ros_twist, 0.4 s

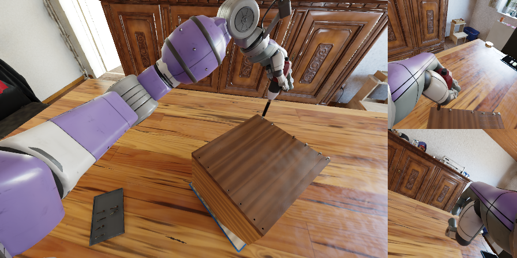R 540 -350 302, 52 13 -85, 85 0 52, 2, tips 18 34 107, 18 59 108, 6 43 74, -10 41 66. L 607 -12 339, -20 -62 -76, -98 17 12, 0, tips 14 -41 122, 24 -47 125, 8 -49 122, -10 -43 56. Base. Head 28 46. Camera 158 37 556, 62 32 -72, 46 -89 0

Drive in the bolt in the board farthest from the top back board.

right_twist: {linear: {x: 0.000, y: 0.000, z: 0.000}, angular: {x: 0.00, y: 0.00, z: 0.00}}
right_gripper: {position: 0.002}
right_thumb: {thumb_x: 0.000, thumb_y: 0.000, thumb_z: 0.000}
right_index: {index_x: 0.000, index_y: 0.000, index_z: 0.000}
right_middle: {middle_x: 0.000, middle_y: 0.000, middle_z: 0.000}
right_ring: {ring_x: 0.000, ring_y: 0.000, ring_z: 0.000}
left_twist: {linear: {x: 0.001, y: 0.000, z: -0.023}, angular: {x: 0.00, y: 0.00, z: 0.00}}
left_gripper: {position: 0.000}
left_thumb: {thumb_x: 0.000, thumb_y: 0.000, thumb_z: 0.000}
left_index: {index_x: 0.000, index_y: 0.000, index_z: 0.000}
left_middle: {middle_x: 0.000, middle_y: 0.000, middle_z: 0.000}
left_ring: {ring_x: 0.000, ring_y: 0.000, ring_z: 0.000}
cmd_vel: {linear: {x: 0.000, y: 0.000}, angular: {z: 0.000}}
head: {pan: 0.00, tilt: 0.00}
